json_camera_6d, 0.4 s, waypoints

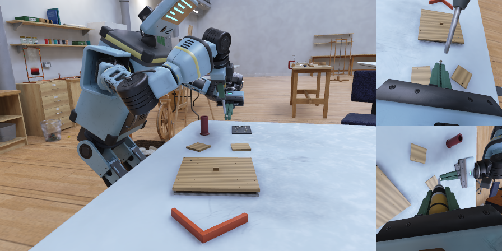R 128 -127 1048, 18 69 70, 23 -72 65, 30. L 162 -36 1159, -20 81 -55, -95 -3 30, 2. Base. Camera 385, -4 -97 -24
{"right": {"position": [0.128, -0.127, 1.048], "rotation": [-0.956, -0.049, 0.290, 0.234, -0.722, 0.651], "gripper": 0.030}, "left": {"position": [0.162, -0.036, 1.159], "rotation": [-0.233, -0.579, -0.781, -0.953, -0.025, 0.303], "gripper": 0.002}, "base": [0.000, 0.000, 0.000]}

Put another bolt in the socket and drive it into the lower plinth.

{"right": {"position": [0.135, -0.121, 1.057], "rotation": [-0.956, -0.049, 0.289, 0.234, -0.723, 0.650], "gripper": 0.000}, "left": {"position": [0.162, -0.036, 1.159], "rotation": [-0.233, -0.579, -0.781, -0.952, -0.025, 0.304], "gripper": 0.000}, "base": [0.000, 0.000, 0.000]}
